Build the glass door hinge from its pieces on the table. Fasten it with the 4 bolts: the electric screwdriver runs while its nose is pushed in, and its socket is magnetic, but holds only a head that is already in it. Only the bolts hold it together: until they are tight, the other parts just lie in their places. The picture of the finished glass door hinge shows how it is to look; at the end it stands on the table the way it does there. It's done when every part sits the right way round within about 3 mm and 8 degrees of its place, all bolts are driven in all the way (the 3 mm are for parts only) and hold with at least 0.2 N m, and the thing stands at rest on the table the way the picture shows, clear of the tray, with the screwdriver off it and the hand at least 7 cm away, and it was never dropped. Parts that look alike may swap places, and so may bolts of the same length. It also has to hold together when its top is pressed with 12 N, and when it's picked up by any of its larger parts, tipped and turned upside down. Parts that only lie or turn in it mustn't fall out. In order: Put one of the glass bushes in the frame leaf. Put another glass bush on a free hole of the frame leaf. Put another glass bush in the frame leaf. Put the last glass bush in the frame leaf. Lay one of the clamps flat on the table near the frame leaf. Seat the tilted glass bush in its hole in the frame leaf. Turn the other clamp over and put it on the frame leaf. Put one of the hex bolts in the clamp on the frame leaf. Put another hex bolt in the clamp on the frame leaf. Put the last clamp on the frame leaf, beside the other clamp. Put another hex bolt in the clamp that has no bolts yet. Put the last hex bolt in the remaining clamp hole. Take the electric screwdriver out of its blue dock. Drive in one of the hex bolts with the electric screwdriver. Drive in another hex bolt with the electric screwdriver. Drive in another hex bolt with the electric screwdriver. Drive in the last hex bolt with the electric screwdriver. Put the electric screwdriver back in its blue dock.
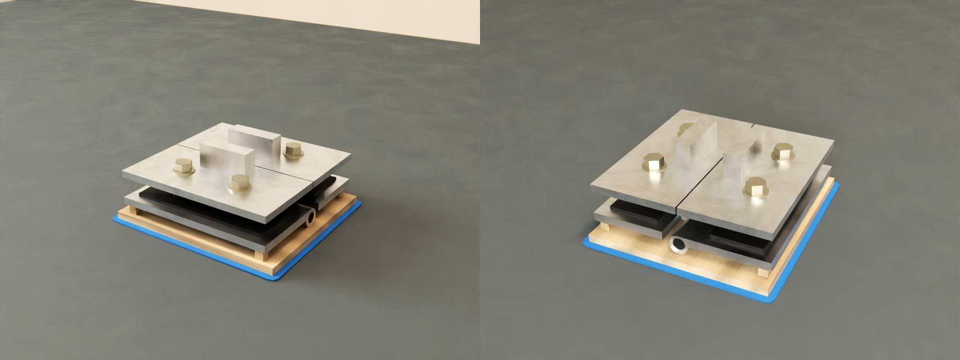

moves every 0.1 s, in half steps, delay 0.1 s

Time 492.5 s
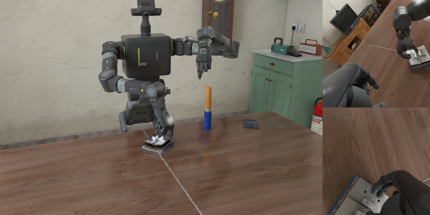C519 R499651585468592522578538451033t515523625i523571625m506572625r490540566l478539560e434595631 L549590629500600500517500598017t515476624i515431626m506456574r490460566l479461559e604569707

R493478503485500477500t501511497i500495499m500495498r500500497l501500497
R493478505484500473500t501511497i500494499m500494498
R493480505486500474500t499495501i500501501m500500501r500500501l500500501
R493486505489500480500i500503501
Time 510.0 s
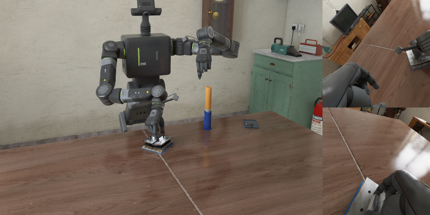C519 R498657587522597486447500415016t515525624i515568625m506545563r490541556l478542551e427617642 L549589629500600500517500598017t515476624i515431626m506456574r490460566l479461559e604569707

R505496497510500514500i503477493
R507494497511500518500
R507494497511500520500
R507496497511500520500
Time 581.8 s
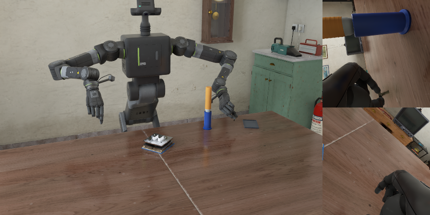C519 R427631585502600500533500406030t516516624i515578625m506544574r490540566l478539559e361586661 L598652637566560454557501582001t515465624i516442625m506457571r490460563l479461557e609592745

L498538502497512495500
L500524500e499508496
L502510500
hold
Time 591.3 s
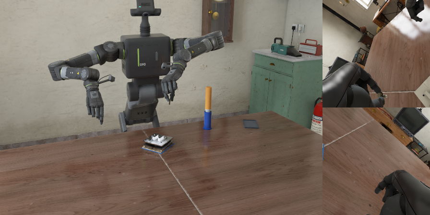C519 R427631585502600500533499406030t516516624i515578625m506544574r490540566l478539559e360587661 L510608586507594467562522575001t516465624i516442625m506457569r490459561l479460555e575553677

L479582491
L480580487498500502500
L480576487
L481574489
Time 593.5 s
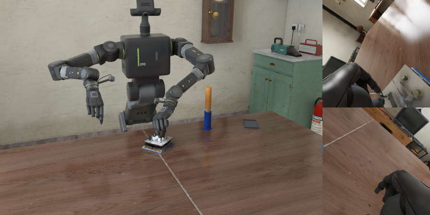C519 R427631585502600500533499406030t516516624i515578625m506544574r490540566l478539559e360586661 L500650581506593465562524575001t516465624i516442625m506457569r490459561l479460555e562584669

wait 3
Lt499496499
hold
Lt500496499
hold
hold
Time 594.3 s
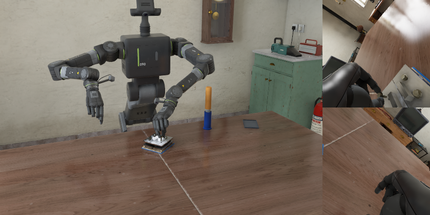C519 R427631585502600500533499406030t516516624i515578625m506544574r490540566l478539559e360586661 L500650581506593465562524575001t515465624i516442625m506457569r490459561l479460555e562584669

hold
hold
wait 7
Lt501496499
hold
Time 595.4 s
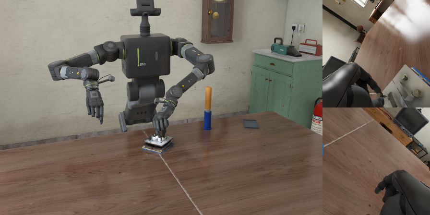C519 R427631585502600500533499406030t516516624i515578625m506544574r490540566l478539559e360586661 L500650581506593465562524575001t515465624i516442625m506457569r490459561l479460555e562584669

hold
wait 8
L502498502
L502502502498500502500
L503504505497500504500
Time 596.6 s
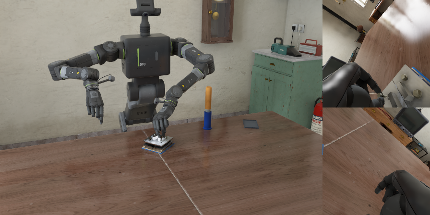C519 R427631585502600500533499406030t516516624i515578625m506544574r490540566l478539559e360586661 L500650581506593465562524575001t515465624i516442625m506457569r490459561l479460555e562584669

L503506507495500503500
L503504505
L501506504498500502500
L504504503
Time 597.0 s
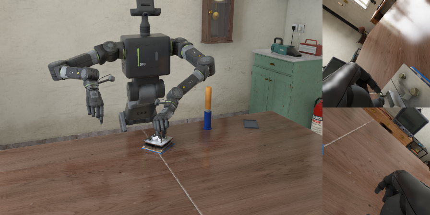C519 R427631585502600500533499406030t516516624i515578625m506544574r490540566l478539559e360586661 L500651581504593463562527574001t515465624i516442625m506457569r490459561l479460555e564587671

L503504505
hold
L503498505
hold
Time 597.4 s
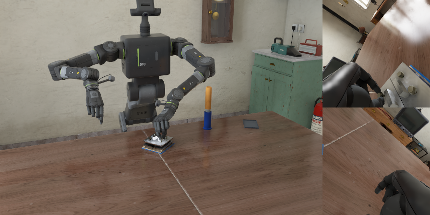C519 R427631585502600500533499406030t516516624i515578625m506544574r490540566l478539559e360586661 L500652581504593462562527574001t515465624i516442625m506457569r490459561l479460555e564588671

L503498505502500498500
L501498504505500497500
L498498500509500491500i500504499e476464482
L496498497514500488500
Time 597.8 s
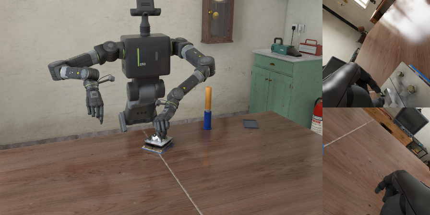C519 R427631585502600500533499406030t516516624i515578625m506544574r490540566l478539559e360586661 L501652582505593464562526574001t516465624i516442625m506457569r490459561l479460555e564587671

L495498495516500486500
L496498497516500486500
hold
hold
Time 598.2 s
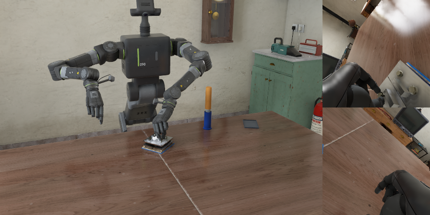C519 R427631585502600500533499406030t516516624i515578625m506544574r490540566l478539559e360586661 L500653581513596474564512576000t516464624i516442625m506457569r490459561l479460555e556579666

Lt500496499
hold
L500498502
L500498502500500498500
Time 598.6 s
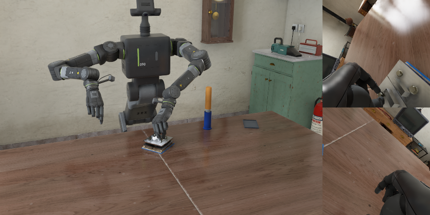C519 R427631585502600500533499406030t516516624i515578625m506544574r490540566l478539559e360586661 L500653581514596475564510576000t516464624i516442625m506457569r490459561l479460555e556578666

L498500500502500498500
L498502500505500497500
L498502500505500497500
L498502500505500497500
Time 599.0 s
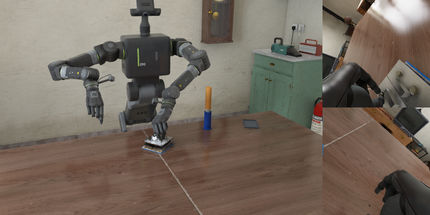C519 R427631585502600500533499406030t516516624i515578625m506544574r490540566l478539559e360586661 L500653581516596477564507577000t516464624i516443625m506457568r490459561l479460555e553578665

L500502500505500495500
L498504502e481496495
hold
Lt500498500i500501500
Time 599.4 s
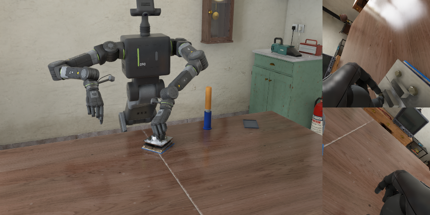C519 R427631585502600500533499406030t516516624i515578625m506544574r490540566l478539559e360586661 L499654580519596480564504577000t515464624i516444625m506457568r490459561l479460555e551577665

Lt500499500i500501500
Lt501500500i500499500
Lt501501500i500498500
Lt501502500i500497500
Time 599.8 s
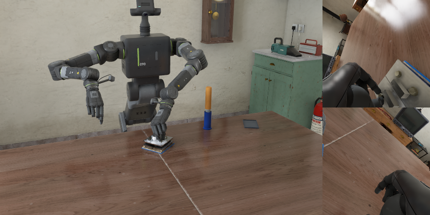C519 R427631585502600500533499406030t516516624i515578625m506544574r490540566l478539559e360586661 L499654580519596480564504577000t514464624i516443625m506457568r490459561l479460555e550577665

L502500502500500500500
hold
hold
hold
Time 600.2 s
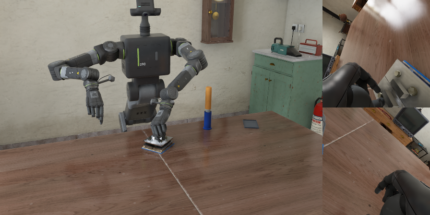C519 R427631585502600500533499406030t516516624i515578625m506544574r490540566l478539559e360586661 L499654580519596480564503577002t515466624i516441625m506457569r490459561l479460555e550577664

hold
hold
L500494500
L500492500
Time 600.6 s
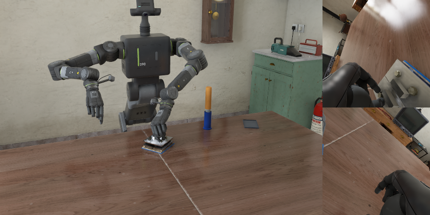C519 R427631585502600500533499406030t516516624i515578625m506544574r490540566l478539559e360586661 L499654580519596480564503577002t515466624i516441625m506457569r490459561l479460555e550577665

L500486500t500501500i499499500m500500502r500500502l500500502
L502480502i499498500m500501503r500501503
L504470503t500502500m500500505r500502503
L504464503t500502500i500498500m500500502r500501503l500500502
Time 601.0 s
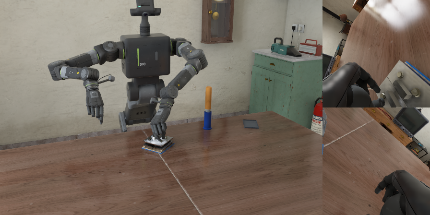C519 R427631585502600500533499406030t516516624i515578625m506544574r490540566l478539559e360586661 L499652580519596480564503577003t515467624i516440625m506457570r490459562l479460557e551576664

L504462503i500498500m500500502
L502468502m500499501l500501502
L502474502r500500501
L502484502
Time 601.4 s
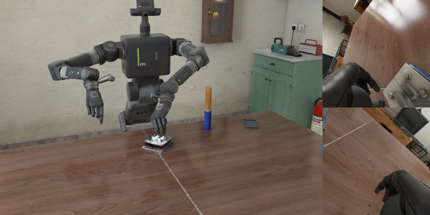C519 R427631585502600500533499406030t516516624i515578625m506544574r490540566l478539559e360586661 L500645580519596480564504577006t515469624i516437625m506457574r490460565l478461559e553572665

L500490502
hold
hold
L501498504
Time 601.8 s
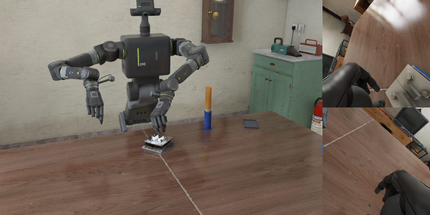C519 R427631585502600500533499406030t516516624i515578625m506544574r490540566l478539559e360586661 L499643580519596480564503577007t515469624i516437625m506456574r490460566l478461559e553571665

hold
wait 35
E501500
E516500
E541500
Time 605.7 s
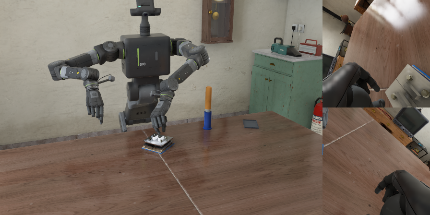C519 R427631585502600500533499406030t516516624i515578625m506544574r490540566l478539559e360586661 L499644580519596480564503577007t515469624i516437625m506456574r490460566l478461559e553571665

E565500
E571500
E554500
hold
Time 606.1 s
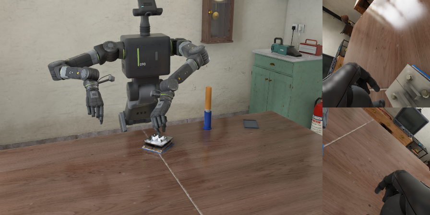C519 R427631585502600500533499406030t516516624i515578625m506544574r490540566l478539559e360586661 L499644580519596480564503577007t515469624i516437625m506456574r490460566l478461559e553571665

hold
hold
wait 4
Lt501500500m500500501
Lt517493500i501496499m499499505r500500502
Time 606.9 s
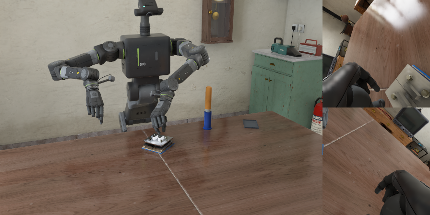C519 R427631585502600500533499406030t516516624i515578625m506544574r490540566l478539559e360586661 L499644580519596480564503577007t515468624i516437625m506456574r490460566l478461559e553571665

Lt540477491i502491492m499493516r499499509l500499505
Lt548460475i504486485m498480527r498486526l496494516
Lt534448461i505489483m498466529r497471533l493484525
Lt510456464i504490489m499471519r498468527l492476523
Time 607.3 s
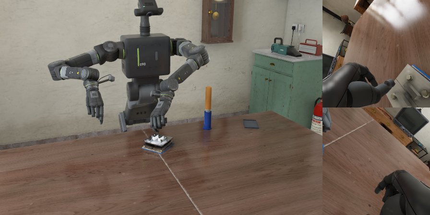C519 R427631585502600500533499406030t516516624i515578625m506544574r490540566l478539559e360586661 L499644580519596480564503577000t568431602i520426610m504438602r488448592l476455575e553571665

Lt499475479i503494495m501483508l493477515
Lt495489491i502496498m501490503r499489505l494488506
Lt498496496r499493502l497494503
Lt498499499r500495501l499497501
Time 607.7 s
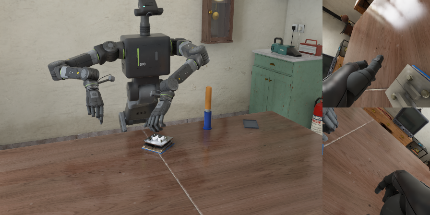C519 R427631585502600500533499406030t516516624i515578625m506544574r490540566l478539559e360586661 L499644580519596480564503577000t566405581i523420605m505418611r487426605l469434590e553571665

L502492501t499500500
L502484501
L502474501
L501466503
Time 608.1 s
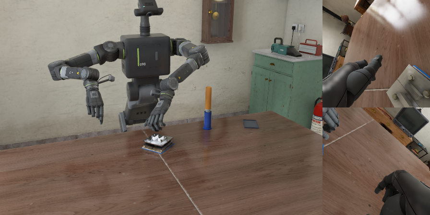C519 R427631585502600500533499406030t516516624i515578625m506544574r490540566l478539559e360586661 L499642580519596480564503577000t564405580i523420605m505416611r487422606l468431591e553571665

L502464505
L504470506e502478501
L502478505
hold
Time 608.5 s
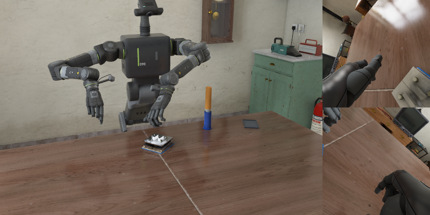C519 R427631585502600500533499406030t516516624i515578625m506544574r490540566l478539559e360586661 L500635580519596480564504577000t564405580i523420605m505416611r487422606l468431591e554566665

hold
hold
hold
R501496503
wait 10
L500498504503498504500
L498498508506494510500
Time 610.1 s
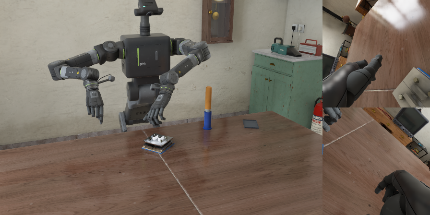C519 R427631585502600500533499406030t516516624i515578625m506544574r490540566l478539559e360586661 L500635580519596480564503577000t564405580i523420605m505416611r487422606l468431591e554566665

L496500512511492514500e508522502
L492502516514490521500
L493502519518486527500e515540505
L496500521522484531500e521546508
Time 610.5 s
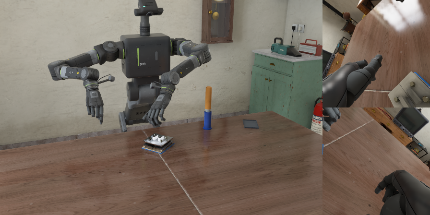C519 R427631585502600500533499406030t516516624i515578625m506544574r490540566l478539559e360586661 L498636583508599489559504581000t564405580i523420605m505416611r487422606l468431591e557571666

L500498522527482536500e521554511
L503496524529482539500e522558514
L510490525531482545500e524560519
L520490526534482548500e526564524
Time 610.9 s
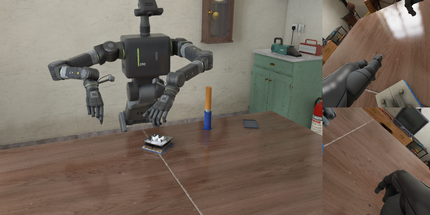C519 R427631585502600500533499406030t516516624i515578625m506544574r490540566l478539559e360586661 L496635587486599505548502587000t564405580i523420605m505416611r487422606l468431591e561579668

L531486527534480553500e528566530
L543482526533482555500e528566532
L554478525531484554500e527566536
L567478527530484556500
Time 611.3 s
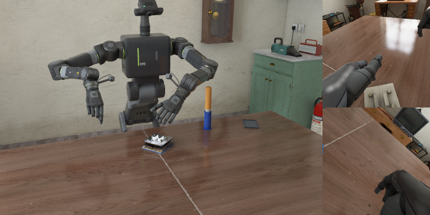C519 R427631585502600500533499406030t516516624i515578625m506544574r490540566l478539559e360586661 L502632593446580524535495593000t564405580i523420605m505416611r487422606l468431591e569596676

L579476529526484556500e526562547
L590478530521486556500
R504498500 L500498500500500500500
L509494496
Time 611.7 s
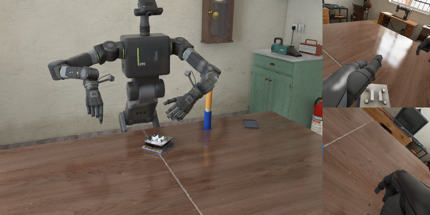C519 R426631585503600500533499406030t516516624i515578625m506544574r490540566l478539559e360586661 L509626596429565528531493595000t564405580i523420605m505416611r487422606l468431591e572600680

hold
R503496504
hold
hold
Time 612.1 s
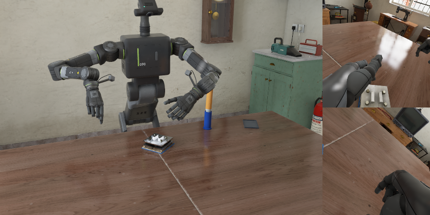C519 R427631585502600500533499406030t516516624i515578625m506544574r490540566l478539559e360586661 L510625595428564527530494595000t564405580i523420605m505416611r487422606l468431591e572600680

hold
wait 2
L504500502
L509494505500500500500
L516484508501498503500
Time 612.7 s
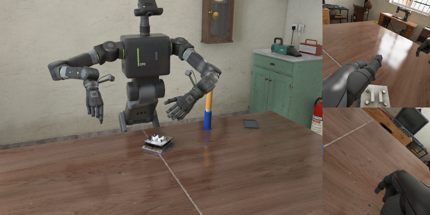C519 R427631585502600500533499406030t516516624i515578625m506544574r490540566l478539559e360586661 L510625595428564527530494595000t564405580i523420605m505416611r487422606l468431591e572600680

L529464517501496507500
L544450524502494510500
L562440533503492513500
L574438540503490517500
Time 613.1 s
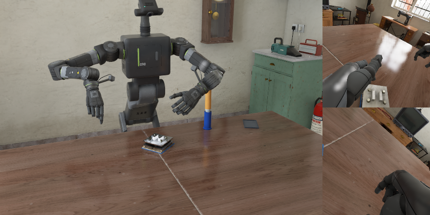C519 R427631585502600500533499406030t516516624i515578625m506544574r490540566l478539559e360586661 L517618598424560525527494596000t564405580i523420605m505416611r487422606l468431591e578600684

L583448544503490520500
L587464546503490520500e552504560
L590480548503488521500
L594492550502486523500
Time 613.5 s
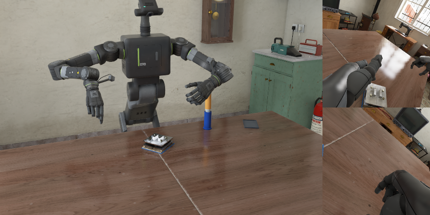C519 R427631585502600500533499406030t516516624i515578625m506544574r490540566l478539559e360586661 L536608608414547519519496598000t564405580i523420605m505416611r487422606l468431591e592601699

L593498551503486524500
L592500553503488524500
L594500554502488523500e527512570
L597500556499488524500
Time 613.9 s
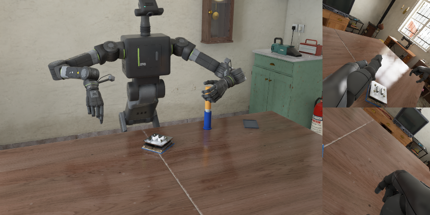C519 R427631585502600500533499406030t516516624i515578625m506544574r490540566l478539559e360586661 L555607618406531510510496599000t564405580i523420605m505416611r487422606l468431591e598605714

L600504555499488524500
L599512552500488522500
L591516546501488521500
L583522540499490520500e505506534
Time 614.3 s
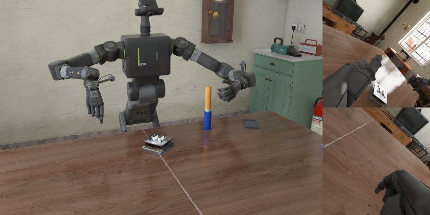C519 R427631585502600500533499406030t516516624i515578625m506544574r490540566l478539559e360586661 L573608627402518502502498600000t564405580i523420605m505416611r487422606l468431591e601607724

L571530536497490519500
L565538535498492517500e487526516
L555540532499492515500
L547536526499494511500e483526498
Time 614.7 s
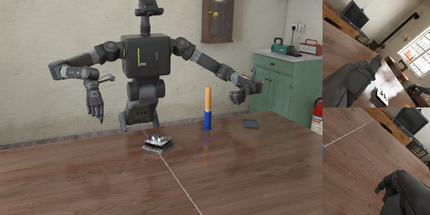C519 R427631585502600500533499406030t516516624i515578625m506544574r490540566l478539559e360586661 L588615634400505495495499600000t564405580i523420605m505416611r487422606l468431591e601610730

L533526519498496508500
L521516513
L508506506501500503500
hold
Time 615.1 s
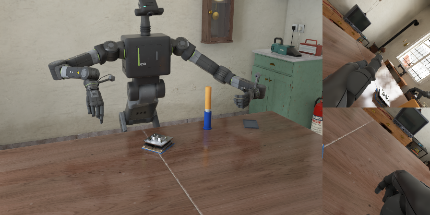C519 R427631585502600500533499406030t516516624i515578625m506544574r490540566l478539559e360586661 L594620638400500492492499600000t564405580i523420605m505416611r487422606l468431591e598613730

L499498502
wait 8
L487494498
L470486494
L445478488
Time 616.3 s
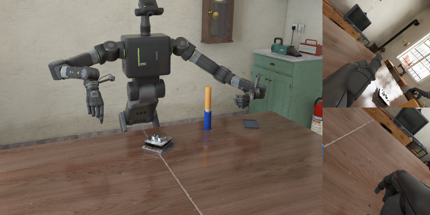C519 R427631585502600500533499406030t516516624i515578625m506544574r490540566l478539559e360586661 L593620637400500492492499600000t564405580i523420605m505416611r487422606l468431591e598613730

L429474482
L418472481
L415472482
L419476492
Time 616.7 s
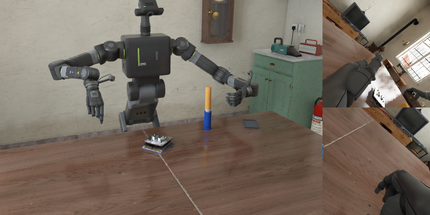C519 R427631585502600500533499406030t516516624i515578625m506544574r490540566l478539559e360586661 L578614633400500492492499600000t564405580i523420605m505416611r487422606l468431591e597616734

L428484506
L436490517
L438494520
L444496523
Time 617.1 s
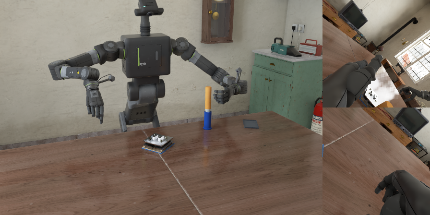C519 R427631585502600500533499406030t516516624i515578625m506544574r490540566l478539559e360586661 L563612634400500492492499600000t564405580i523420605m505416611r487422606l468431591e596618740

L450494524
L460496522
L467498521
L478498522
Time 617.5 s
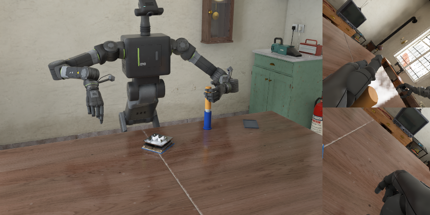C519 R427631585502600500533499406030t516516624i515578625m506544574r490540566l478539559e360586661 L553611639400500492492499600000t564405580i523420605m505416611r487422606l468431591e596619745

L487498521
L496498521
L503498521
L503498520
